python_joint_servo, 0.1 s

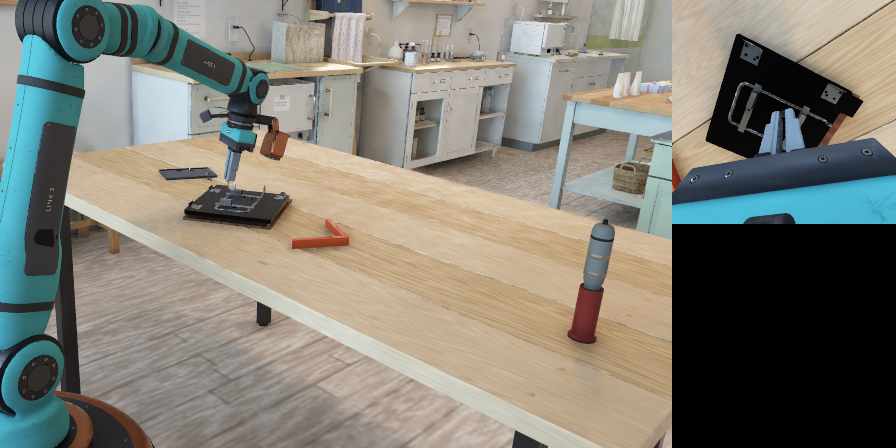R joints -13 11 99 6 79 30, 693 173 847, -17 6 -98, 31 95 0, 6. Base. Camera -366 -1097 1297, 72 62 -32, 67 -74 7
arm.servo_j([-0.235, 0.187, 1.734, 0.099, 1.371, 0.528])
arm.gripper.move(0.006)
base.move(0.000, 0.000, 0.000)

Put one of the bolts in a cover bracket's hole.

arm.servo_j([-0.160, 0.174, 1.758, 0.197, 1.409, 0.725])
arm.gripper.move(0.000)
